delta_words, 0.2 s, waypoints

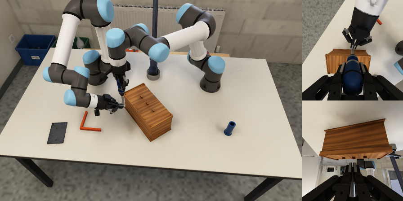R -172 982 749, 76 59 28, -35 1 94, 3. L -148 817 759, -2 100 -1, -59 0 81, 34. Camera 1197, 0 78 63, 100 0 0

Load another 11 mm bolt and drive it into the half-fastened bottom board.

R down 1 tipaway 0 open 9 L right 0 tipaway 0 close 10
